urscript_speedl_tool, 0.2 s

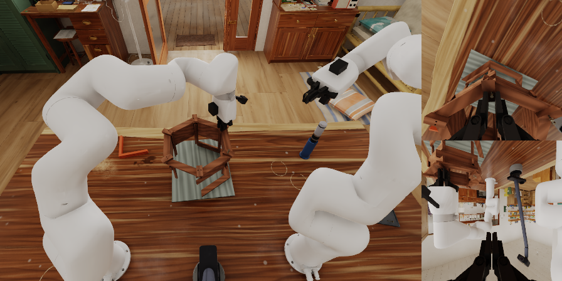R 313 403 518, -81 31 -50, 53 0 -85, 2. L 46 591 579, 0 100 0, 53 0 -85, 11. Camera 804, 0 77 64, 100 0 0

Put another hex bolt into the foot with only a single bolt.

speedl(in_tool([0.041, 0.000, 0.052, 0.00, 0.00, 0.00]), a=5) # right
rq_move(255) # right
speedl(in_tool([0.000, 0.000, 0.000, 0.00, 0.00, 0.00]), a=5) # left
rq_move(223) # left
